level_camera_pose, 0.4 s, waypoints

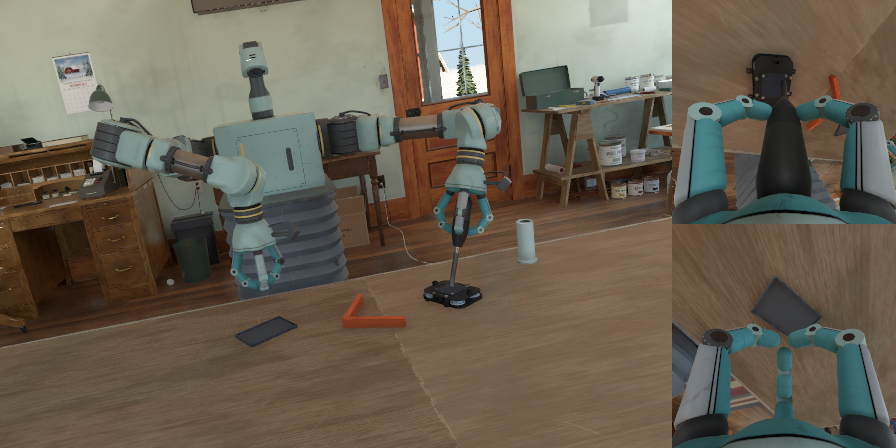R -217 386 1083, -1 100 0, -70 -1 -71, 12, tips 0 -14 133, 12 7 133, -12 7 133. L 214 346 1127, -29 93 -22, -24 -29 -92, 30, tips 0 23 132, 20 -11 132, -20 -11 132. Base. Camera 1247, -4 24 97, 99 15 0
R446597521499600500430499429012t500500500i500500500m500500500 L554587532471593478476471408030t500500500i500500500m500500500 B500500500

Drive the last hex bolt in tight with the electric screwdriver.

Ri499500500 L555584534498600498471497404015t500493495i488506491m512506492
